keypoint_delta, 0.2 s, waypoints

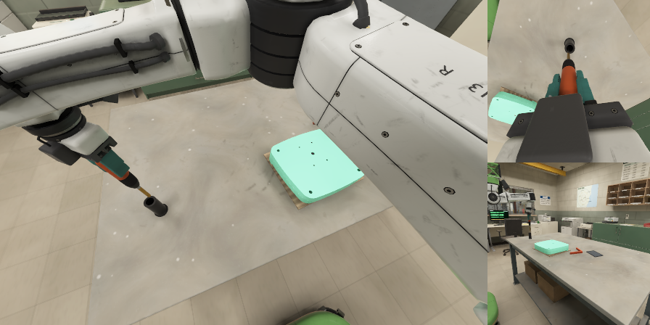R -293 317 200, 0 100 0, -94 0 33, 30. Base. Head -20 56. Camera 1364, 0 83 56, 100 0 0

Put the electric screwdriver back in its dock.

R500499500473500510528499490 B499509500
